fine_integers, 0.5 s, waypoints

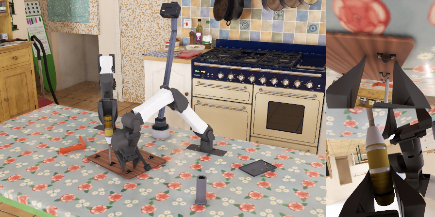R 440 -15 960, 70 53 -47, -60 80 0, 36. L 450 93 784, -25 -46 -85, 90 -45 -2, 56. Camera 1764 1012 1600, -83 -47 -32, -49 87 -1
44021,-1484,95983,-6606,19752,4014,3618,45043,9337,78378,23653,14733,-6813,5588

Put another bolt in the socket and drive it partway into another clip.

44067,-1450,95313,-6660,19917,3970,2618,45033,9346,78400,23653,14739,-6808,5597
